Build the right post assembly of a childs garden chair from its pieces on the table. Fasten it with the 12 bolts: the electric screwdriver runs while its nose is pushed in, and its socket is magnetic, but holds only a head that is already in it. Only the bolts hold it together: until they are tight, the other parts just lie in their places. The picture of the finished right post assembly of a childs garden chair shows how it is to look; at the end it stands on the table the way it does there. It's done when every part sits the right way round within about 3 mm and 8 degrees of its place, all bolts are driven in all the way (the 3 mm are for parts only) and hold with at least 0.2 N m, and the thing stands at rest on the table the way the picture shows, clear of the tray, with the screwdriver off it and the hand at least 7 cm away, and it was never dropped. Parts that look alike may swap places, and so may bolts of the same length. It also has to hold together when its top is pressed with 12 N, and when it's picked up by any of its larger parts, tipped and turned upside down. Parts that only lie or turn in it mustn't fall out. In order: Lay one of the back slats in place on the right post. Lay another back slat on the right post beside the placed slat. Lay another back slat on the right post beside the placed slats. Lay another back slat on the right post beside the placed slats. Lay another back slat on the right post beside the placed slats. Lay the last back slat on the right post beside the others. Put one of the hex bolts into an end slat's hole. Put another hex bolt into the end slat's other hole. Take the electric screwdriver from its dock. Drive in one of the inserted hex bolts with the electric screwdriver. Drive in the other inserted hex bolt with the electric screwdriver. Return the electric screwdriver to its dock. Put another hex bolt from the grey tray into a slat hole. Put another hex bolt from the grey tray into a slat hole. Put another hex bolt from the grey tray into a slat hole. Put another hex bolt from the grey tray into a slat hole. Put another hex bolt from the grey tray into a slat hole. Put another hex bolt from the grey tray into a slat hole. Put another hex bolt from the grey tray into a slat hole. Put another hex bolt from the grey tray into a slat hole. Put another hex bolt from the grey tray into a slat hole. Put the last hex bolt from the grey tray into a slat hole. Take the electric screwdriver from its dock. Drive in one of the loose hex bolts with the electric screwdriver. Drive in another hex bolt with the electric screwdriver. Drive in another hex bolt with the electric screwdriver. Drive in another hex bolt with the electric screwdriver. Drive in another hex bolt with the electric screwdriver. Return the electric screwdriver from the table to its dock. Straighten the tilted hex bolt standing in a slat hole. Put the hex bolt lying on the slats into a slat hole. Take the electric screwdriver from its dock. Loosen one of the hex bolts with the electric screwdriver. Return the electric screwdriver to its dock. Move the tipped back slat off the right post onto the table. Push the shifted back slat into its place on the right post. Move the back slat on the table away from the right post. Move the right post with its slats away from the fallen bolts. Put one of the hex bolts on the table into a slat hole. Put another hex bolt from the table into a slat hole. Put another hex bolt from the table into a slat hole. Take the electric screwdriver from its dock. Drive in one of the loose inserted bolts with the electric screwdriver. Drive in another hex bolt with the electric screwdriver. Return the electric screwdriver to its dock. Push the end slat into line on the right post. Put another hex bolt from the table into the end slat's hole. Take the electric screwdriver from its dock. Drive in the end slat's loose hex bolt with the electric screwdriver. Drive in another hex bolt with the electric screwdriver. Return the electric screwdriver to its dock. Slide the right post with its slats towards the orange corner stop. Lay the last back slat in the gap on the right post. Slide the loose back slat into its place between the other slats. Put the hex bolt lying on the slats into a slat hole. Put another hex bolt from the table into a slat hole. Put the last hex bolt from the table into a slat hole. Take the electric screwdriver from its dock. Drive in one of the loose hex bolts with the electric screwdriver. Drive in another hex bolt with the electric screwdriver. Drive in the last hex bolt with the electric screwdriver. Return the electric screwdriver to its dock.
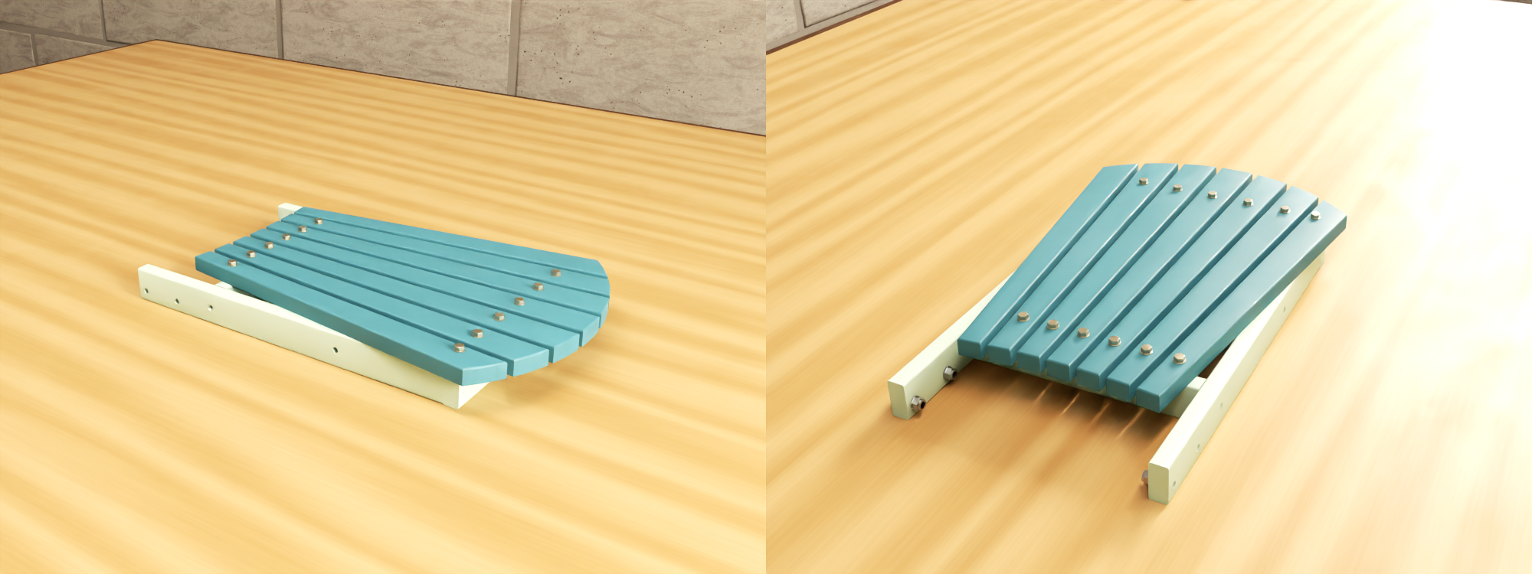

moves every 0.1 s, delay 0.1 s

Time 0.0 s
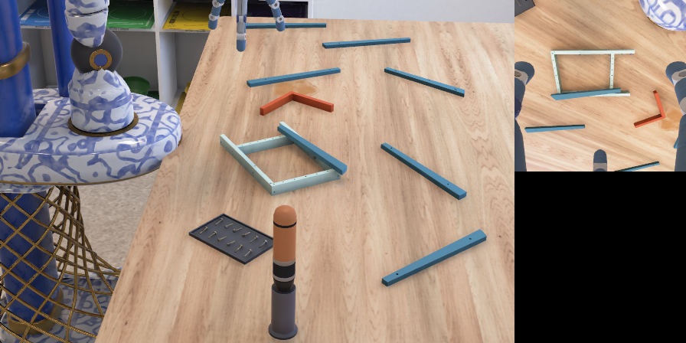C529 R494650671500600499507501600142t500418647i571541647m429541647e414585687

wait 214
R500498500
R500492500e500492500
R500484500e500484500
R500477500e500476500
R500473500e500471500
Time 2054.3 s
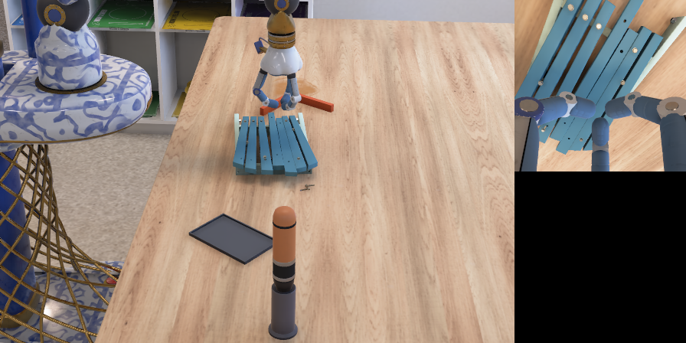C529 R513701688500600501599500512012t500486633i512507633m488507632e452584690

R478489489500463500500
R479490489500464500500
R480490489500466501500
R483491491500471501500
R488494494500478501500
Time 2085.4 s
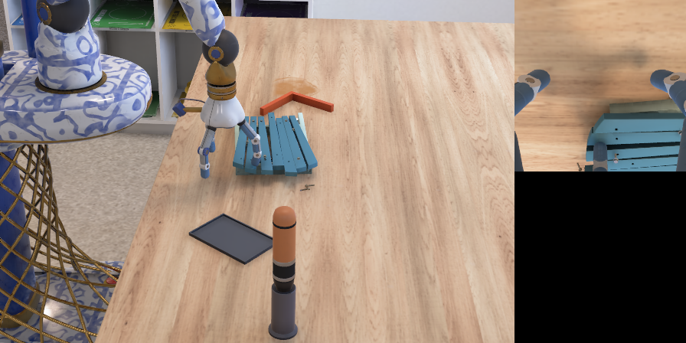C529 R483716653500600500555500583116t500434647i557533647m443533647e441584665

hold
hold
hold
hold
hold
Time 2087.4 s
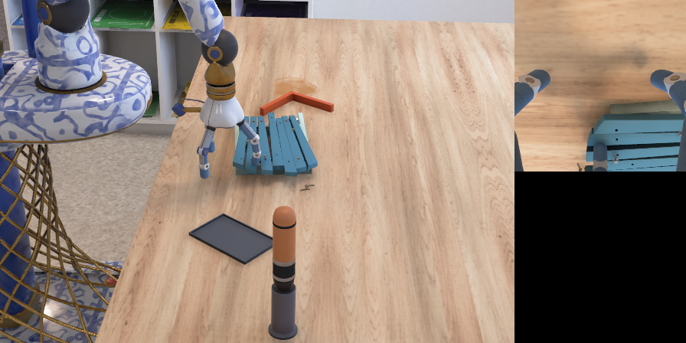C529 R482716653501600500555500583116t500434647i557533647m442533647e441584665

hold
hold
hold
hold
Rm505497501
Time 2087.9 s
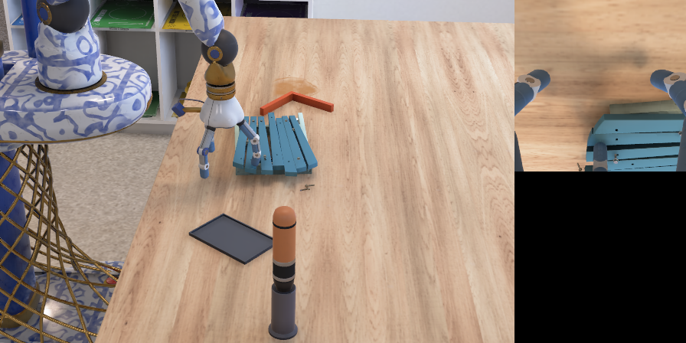C529 R483716653501600500555500583116t500434647i557533647m442533647e441584665

hold
Rm505497500
hold
hold
Rm505496501
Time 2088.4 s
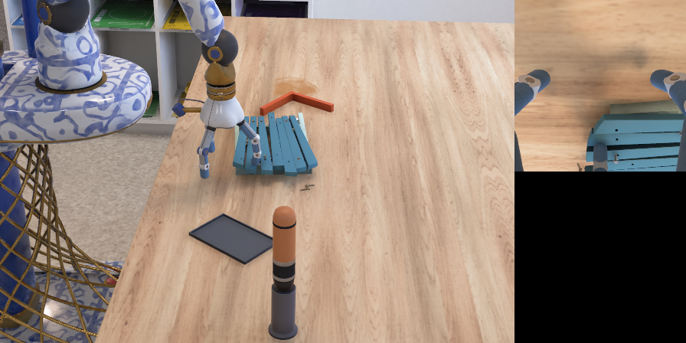C529 R483716653501600500555500583116t500434647i557533647m442533646e441584665

hold
hold
hold
hold
hold
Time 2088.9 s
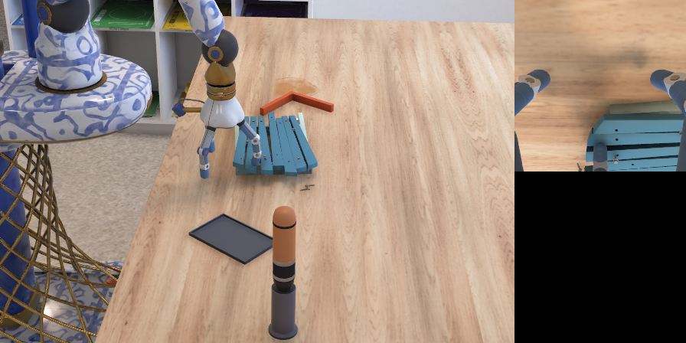C529 R483716653500600500555500583116t500434647i557533647m442533646e441584665

hold
hold
hold
Rm506496502
hold
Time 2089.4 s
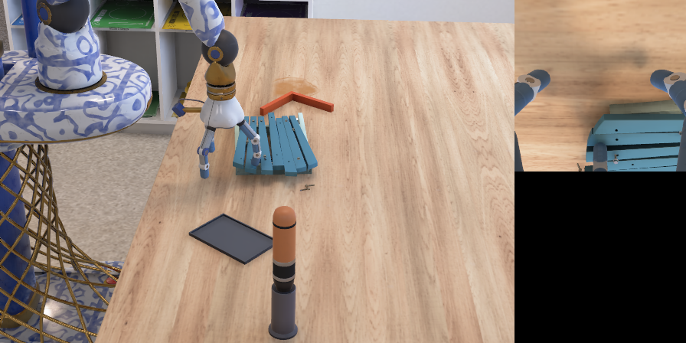C529 R483716653500600500555500583116t500434647i557533647m442533646e441584665

hold
hold
hold
hold
hold
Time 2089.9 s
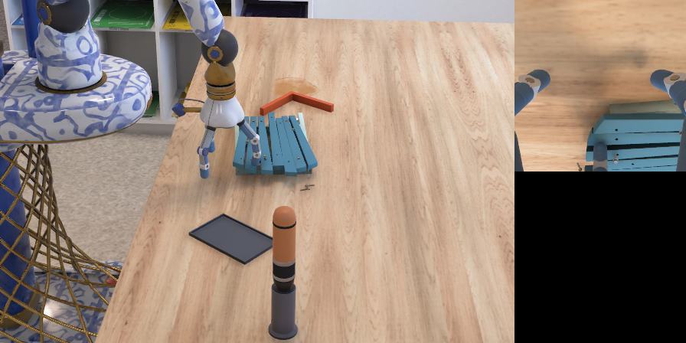C529 R483716653501600500555500583116t500434647i557533647m443533647e441584665

Rm506496501
hold
hold
hold
hold
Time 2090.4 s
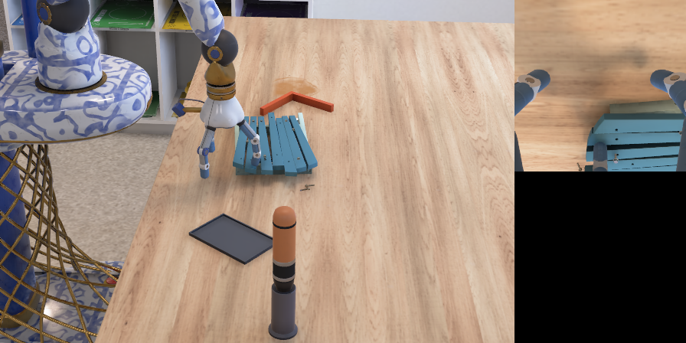C529 R483716653501600500555500583116t500434647i557533647m443533647e441584665

hold
hold
hold
hold
Rm506495500
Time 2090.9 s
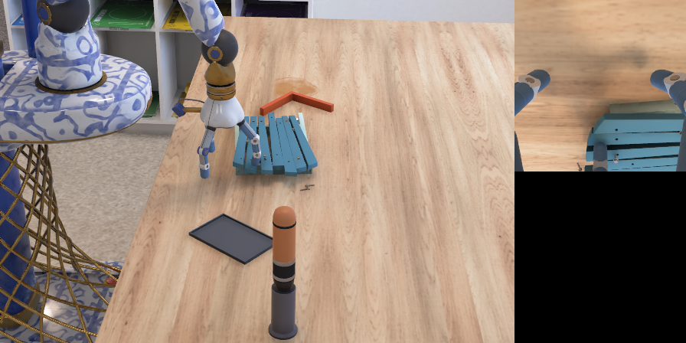C529 R483716653501600500555500583116t500434647i557533647m443533647e441584665

hold
hold
hold
hold
hold
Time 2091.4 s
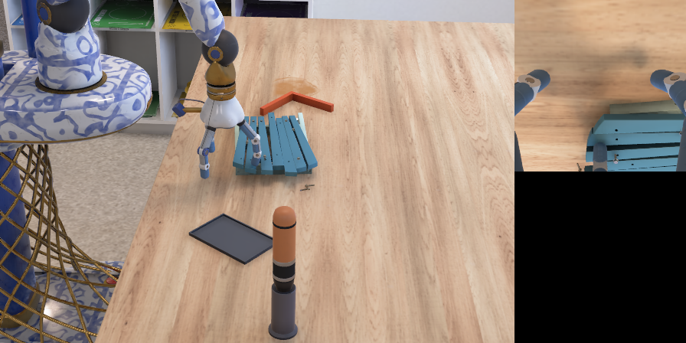C529 R483716653500600500555500583116t500434647i557533647m443533646e441584665

hold
R499500500m506496502
R498498500
R499497500
R499495501m507495501
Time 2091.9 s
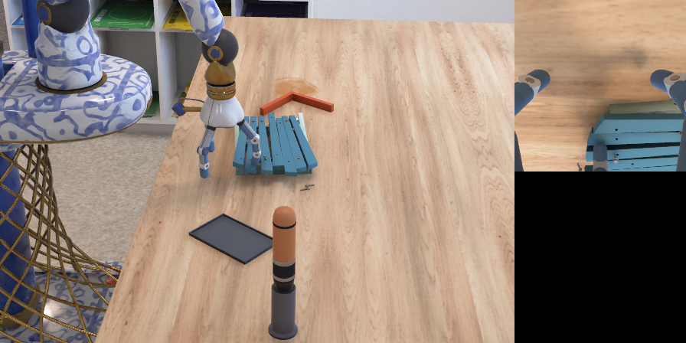C529 R482715653500600500555500583115t500434647i557533647m443532647e440583665

R500492501500500501500
R500490500m499501500
Rm495504499
hold
hold
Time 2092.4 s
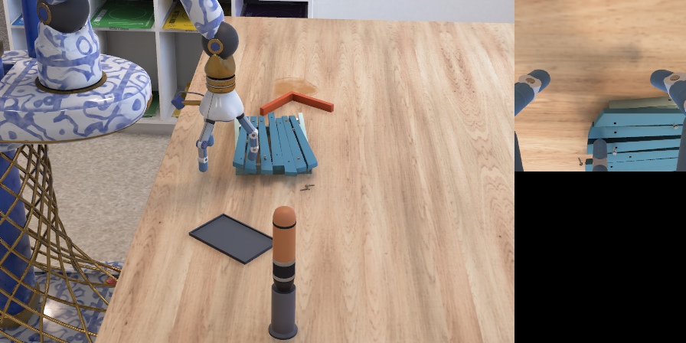C529 R482712653499600499555501583114t500434647i557533647m446531647e438582666

Rm498501500
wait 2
R500499500
R500493500
R500485500
R504479503500502500500
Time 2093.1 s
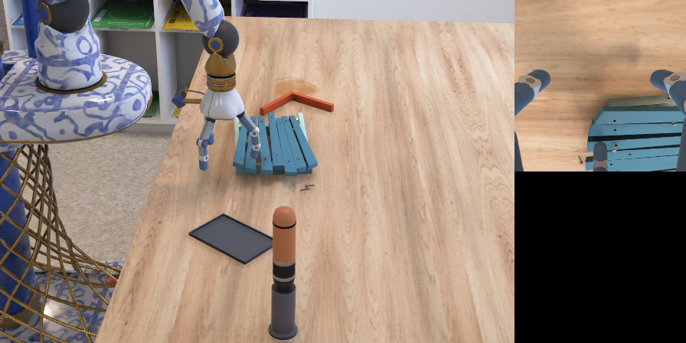C529 R482709653499600500555501583116t500434647i557533647m443533647e437580667

R509475508500505500500
R519480517500514500500
R528491526501525500500
R534499532501533500500
R536501534500535500500
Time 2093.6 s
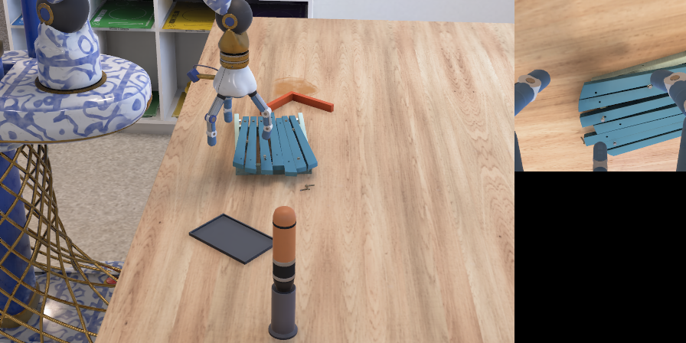C529 R493702664499600500579501561116t500434647i557533647m443533647e439579675

R536502534500535500500
R536502533500535500500
R532503531500533500500
R530503529500530499500
R527502526500527499500
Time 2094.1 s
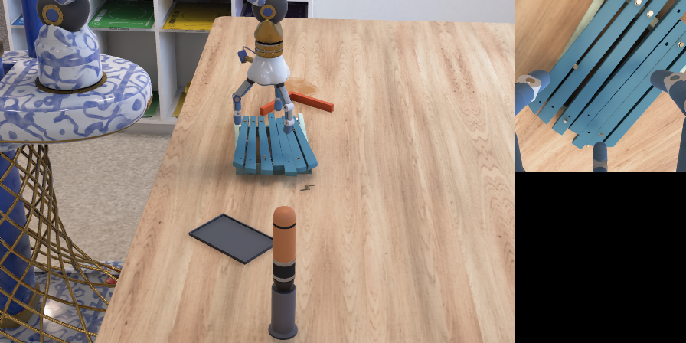C529 R509703681499600500600501505116t500434647i557533647m443533647e451584688

R524501523500524499500
R521500521500521499500
R519501518500518499500
R516501515500515500500
R513501512501512500500
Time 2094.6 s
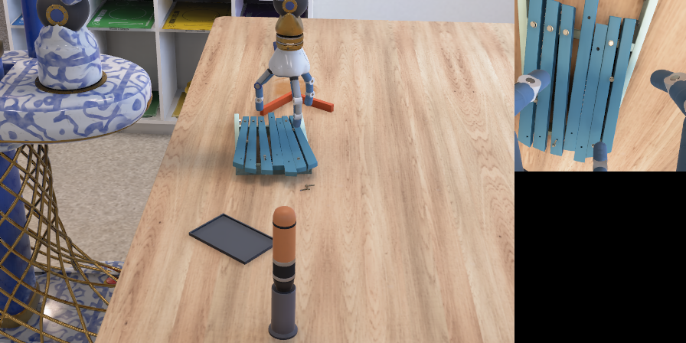C529 R519704691499600501596501471116t500434647i557533647m443533647e456588695

R508501508500508499500
R503500503500503499500
hold
hold
hold
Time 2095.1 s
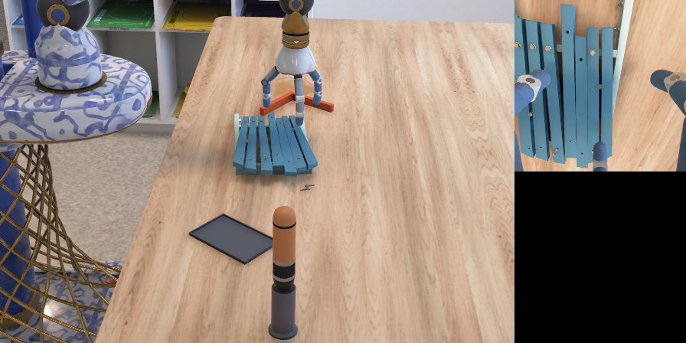C529 R522704694500600501593501462116t500434647i557533647m443533647e458590698

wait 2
Rt500498500i502501500m498501500
Rt500493501i506503501m494504501
Rt500489500i511506500m490506500
Rt500490500i511506499m489506499
Ri508504499
Rt500495500
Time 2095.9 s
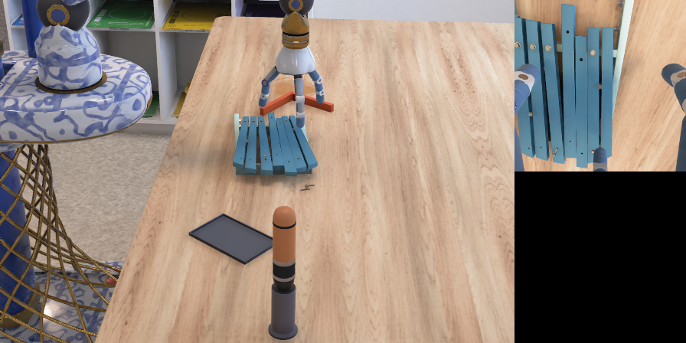C529 R522704694500600501593501462142t500422647i570540646m430540647e458590698

hold
Rm499501500
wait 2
R500501500t500505499i495497500m505497500
R500502500
R500503500t500509499i491495500m508495500
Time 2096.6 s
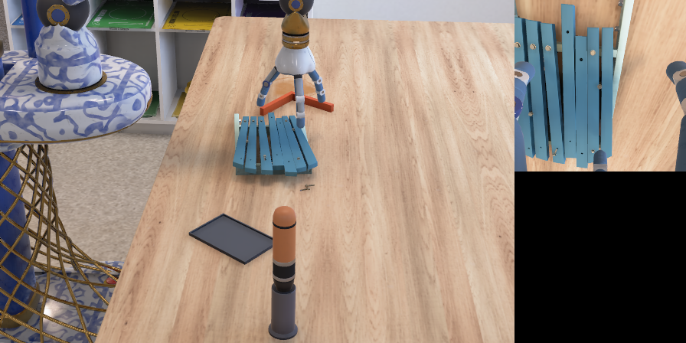C529 R522704694500600501593501462141t500421647i568539647m432539647e458590698

R500504500t500505501i496498501m503498501
R500504500t500508503i488494503m512493503
R500504500t500517503i476487503m524486503
R500504500t500517502i477487502m524486502
R500504500t500522499i473484497m528484497
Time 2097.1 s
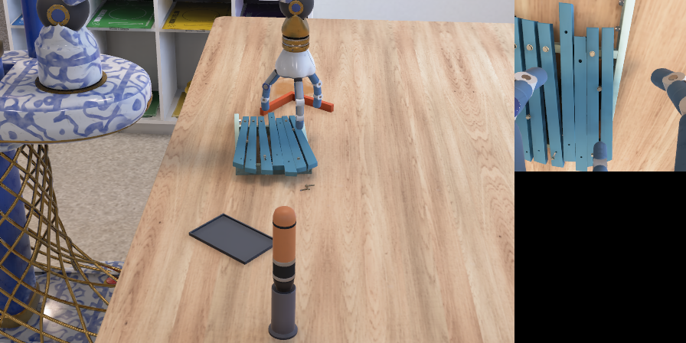C529 R522706694500600501593501462100t500438649i548528650m451528650e459591698

R500504500t500514498i484490496m516491496
R500504500t500524493i477487490m523487490
R500504500t500516495i488493494m512493494
R500504500t500519494i486492492m514492492
R500504499t500510496i493496495m507496495
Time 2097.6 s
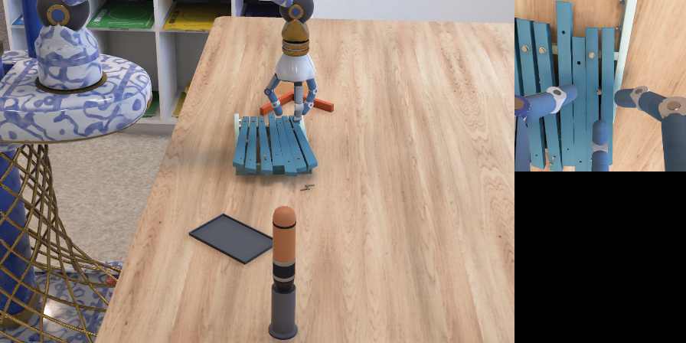C529 R522708694500600501593501462036t500467644i520511642m480511642e460592698

R500504499t500493495i514508497m486508497
R500504500t500495492i512507494m488507494
R500504500t500497492
R500504500t500497498i497498496m503498496
R500504500t500502498i495497499m505497499
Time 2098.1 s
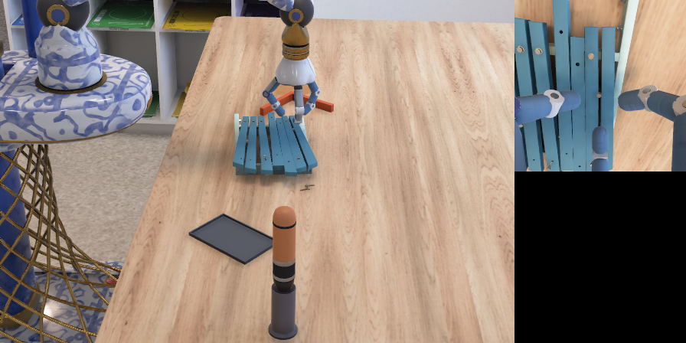C529 R522711694500600501593501462043t500470634i525515633m475515633e461594698

R499504500t500507499i491495500m509495500
R499504500t500510498i496497500m504498500
R500504500t500509500i495497500m505497500
R500504500t500510500i495497500m505497500
R500503500t500508500
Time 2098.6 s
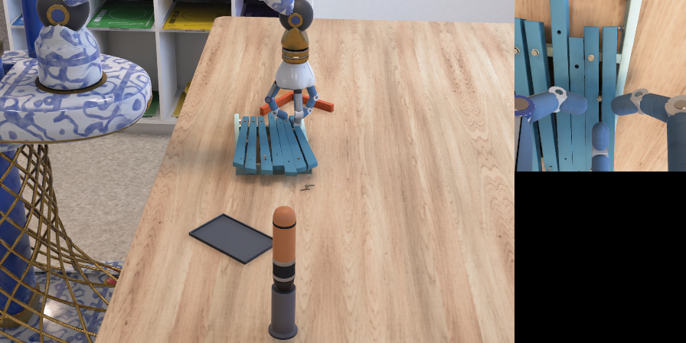C529 R522713694500600501593501462026t500478633i518510633m482510633e462595698

Rt500503500i496498500m504498500
Rt500500499i497499499m503499499
Rt500503497i493496495m507496495
Rt500507495i489494492m511494492
Ri491495494m509495494
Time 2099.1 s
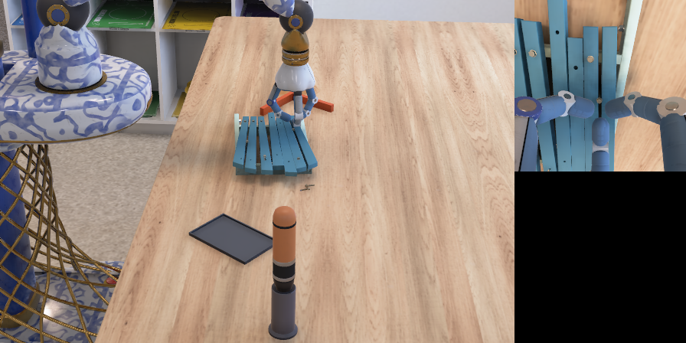C529 R522713694500600501593501462008t500486631i510506630m491506630e462595698

Rt500498503i505503504m495502504
Rt500496504
hold
hold
hold
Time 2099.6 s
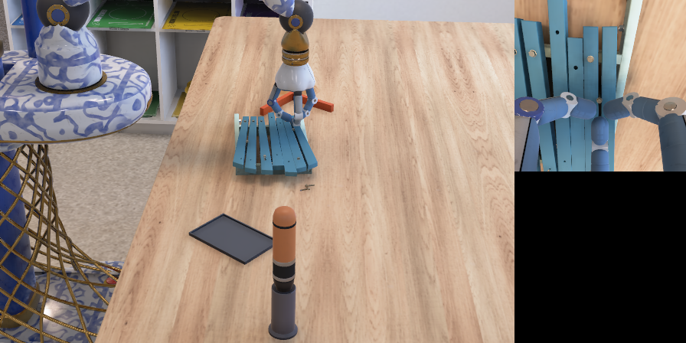C529 R522713694500600501593501462012t500486633i512507633m488507633e462595698

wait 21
R500502500
R500506500
R500509500
R500509500
R499506500
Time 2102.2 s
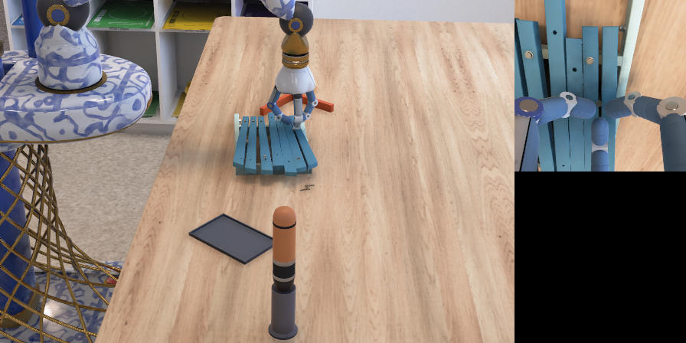C529 R522716694500600501593501462012t500486633i512507633m488507633e463597697

R499503500
hold
hold
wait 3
R500501500
R500502500
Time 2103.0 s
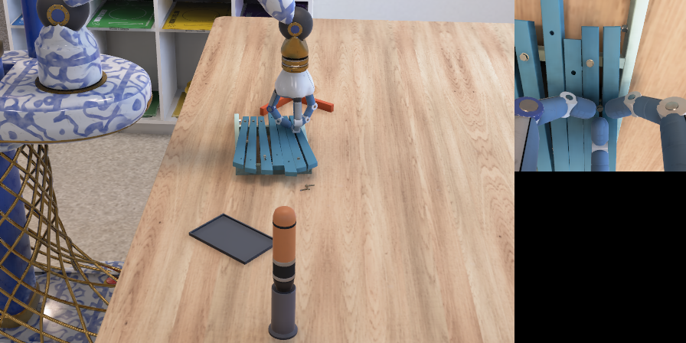C529 R521717694500600501593501462012t500486633i512507633m488507633e464597697

R500502500
R500501500
hold
R500501500
hold
R500501500
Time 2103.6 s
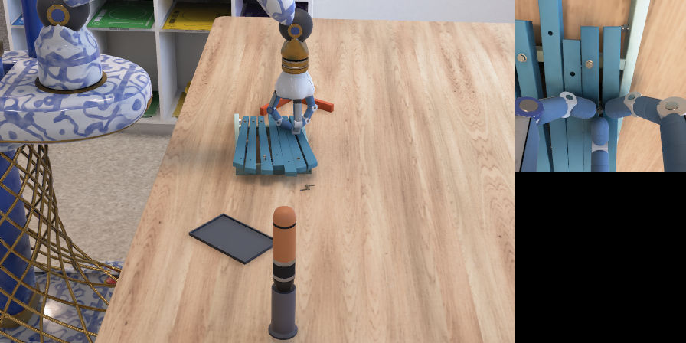C529 R521718694500600501593501462012t500486633i512507633m488507633e464598697

hold
R500501500
hold
R500500500m500501500
hold
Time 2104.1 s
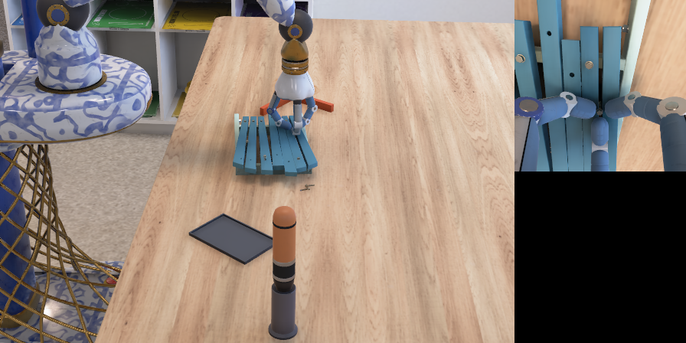C529 R521719694500600501593501462012t500486632i512507633m488507632e464598697

hold
hold
hold
hold
hold
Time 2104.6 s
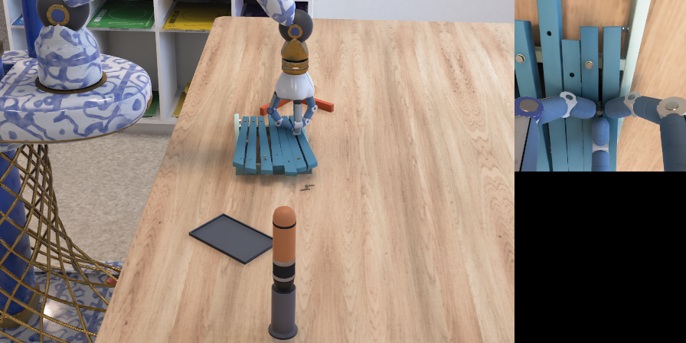C529 R521719694500600501593501462012t500486632i512507633m488507632e464598697

hold
hold
hold
hold
hold
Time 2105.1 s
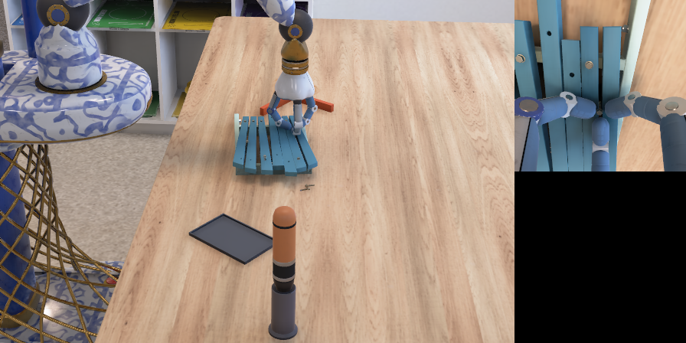C529 R521719694500600501593501462012t500486632i512507633m488507632e464598697

hold
hold
hold
hold
hold
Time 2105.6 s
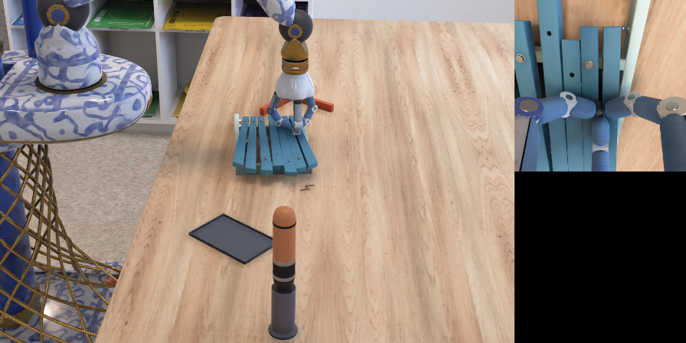C529 R521719694500600501593501462012t500486632i512507633m488507632e464598697

hold
hold
hold
hold
hold
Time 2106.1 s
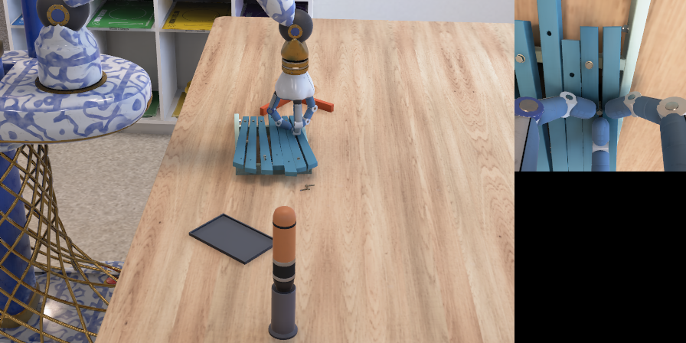C529 R521719694500600501593501462012t500486632i512507633m488507632e464598697

hold
R500499499499501501500
Rt500505500i496497500m504497500
hold
Rt500505500i495497500m504497500
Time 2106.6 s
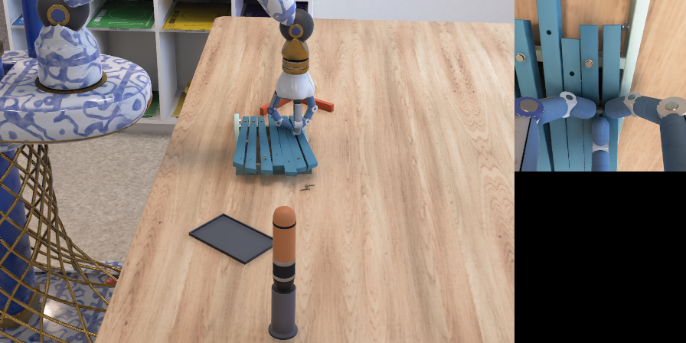C529 R521719694499600500592501461008t500489633i511506633m489506633e464598698

Rt500505500i495498500m504497500
Rt500505500i495498500m504498500
Rt500500499i499499499m501500499
Rt500502497i496497496m504498496
Rt500503497i495497495m505497495
